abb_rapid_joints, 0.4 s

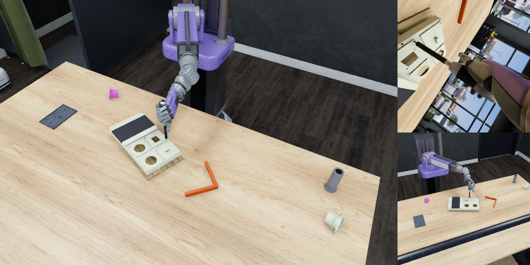R joints -31 91 53 -59 -41 -21, 712 225 189, 67 -67 -31, 67 73 -15, 0, tips 66 95 79, 21 42 86, 5 34 80, -11 33 77, -28 38 72. Torso joints 530. Base. Camera 1426 809 1021, -62 -33 -71, -48 88 1
MoveAbsJ [-31.2,91.2,52.8,-58.9,-41.5,-21.1], vmax, fine, tool0;
g_MoveTo 0.0;
Set_thumb [65.6,95.5,78.8];
Set_index [21.2,42.2,85.7];
Set_middle [5.3,34.4,80.4];
Set_ring [-10.9,33.5,76.8];
Set_little [-27.9,37.6,72.0];
Set_torso [530.0];
Set_base [0.0,0.0,0.0];

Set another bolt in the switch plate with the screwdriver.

MoveAbsJ [-31.2,91.0,53.2,-58.7,-41.4,-21.0], vmax, fine, tool0;
Set_thumb [64.2,95.6,79.3];
Set_index [21.2,40.3,80.6];
Set_middle [5.3,33.9,75.0];
Set_ring [-10.9,33.1,72.6];
Set_little [-27.9,37.1,70.4];
Set_base [0.0,-0.2,0.0];
